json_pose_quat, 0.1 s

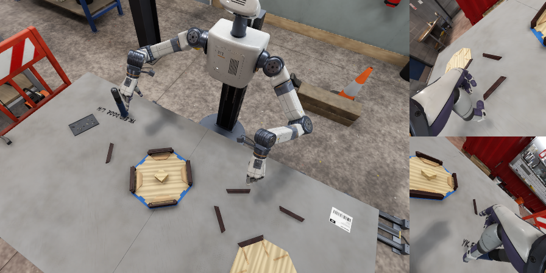R 520 -349 202, 0 0 -100, 100 0 0, 72, tips 15 -12 123, 15 106 124, 6 44 74, -10 40 66, -21 39 60. L 564 347 114, 0 0 -100, -97 -25 0, 24, tips 16 -19 107, 16 -73 108, 6 -44 74, -10 -40 66, -21 -39 60. Base. Camera 1018 304 1048, -49 -22 -84, -48 88 5
{"right": {"position": [0.520, -0.349, 0.202], "rotation": [0.000, 0.708, 0.706, 0.001], "gripper": 0.072, "thumb": [0.015, -0.012, 0.123], "index": [0.015, 0.106, 0.124], "middle": [0.006, 0.044, 0.074], "ring": [-0.010, 0.040, 0.066], "little": [-0.021, 0.039, 0.060]}, "left": {"position": [0.564, 0.347, 0.114], "rotation": [0.002, 0.790, -0.613, 0.000], "gripper": 0.024, "thumb": [0.016, -0.019, 0.107], "index": [0.016, -0.073, 0.108], "middle": [0.006, -0.044, 0.074], "ring": [-0.010, -0.040, 0.066], "little": [-0.021, -0.039, 0.060]}, "base": [0.000, 0.000, 0.000]}

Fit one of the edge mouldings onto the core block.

{"right": {"middle": [0.006, 0.043, 0.075], "ring": [-0.010, 0.040, 0.067]}, "left": {"position": [0.581, 0.345, 0.082], "rotation": [0.001, 0.816, -0.578, 0.000], "gripper": 0.015, "thumb": [0.016, -0.027, 0.105], "index": [0.017, -0.064, 0.105], "middle": [0.006, -0.044, 0.071], "ring": [-0.010, -0.040, 0.064], "little": [-0.021, -0.040, 0.058]}}
